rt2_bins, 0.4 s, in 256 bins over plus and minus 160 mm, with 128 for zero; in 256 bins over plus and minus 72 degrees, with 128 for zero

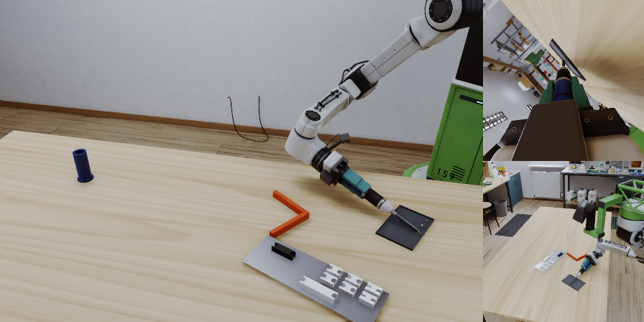R 629 7 57, -10 95 -30, -46 -31 -83, 33. Base. Camera 1478 479 721, -56 -64 -53, -75 66 0

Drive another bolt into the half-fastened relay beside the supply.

0 128 131 128 128 128 128 215 128 128 128
